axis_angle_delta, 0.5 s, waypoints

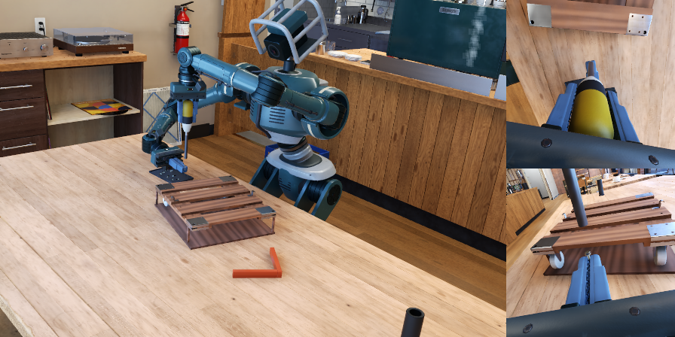R 419 -88 88, 0 99 -14, 100 0 0, 2. L 422 -72 274, -1 -1 -100, 92 -38 0, 35. Base. Camera 1506 1363 803, -65 -66 -36, -73 68 8

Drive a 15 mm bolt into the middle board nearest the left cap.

right position: 0.0 0.0 0.0; gripper: 0.0
left position: -0.2 -0.5 -1.7; gripper: 0.0
base: 0.0 0.0 0.0
